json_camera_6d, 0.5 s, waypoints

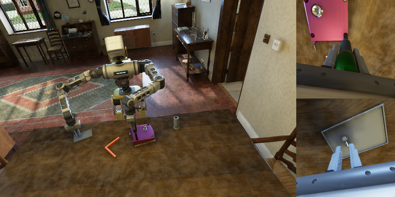R -579 293 1357, 11 81 57, 97 -22 12, 18. L -98 188 1137, 12 81 57, 2 57 -82, 34. Base. Camera 987, -11 -82 -57
{"right": {"position": [-0.579, 0.293, 1.357], "rotation": [-0.219, -0.541, 0.812, 0.969, -0.218, 0.115], "gripper": 0.018}, "left": {"position": [-0.098, 0.188, 1.137], "rotation": [0.992, -0.110, -0.054, 0.019, 0.571, -0.821], "gripper": 0.034}, "base": [0.000, 0.000, 0.000]}

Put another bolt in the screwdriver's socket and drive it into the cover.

{"right": {"position": [-0.578, 0.292, 1.356], "rotation": [-0.219, -0.541, 0.812, 0.969, -0.218, 0.115], "gripper": 0.017}, "left": {"position": [-0.097, 0.196, 1.143], "rotation": [0.993, -0.111, -0.046, 0.026, 0.570, -0.821], "gripper": 0.024}, "base": [0.000, 0.000, 0.000]}
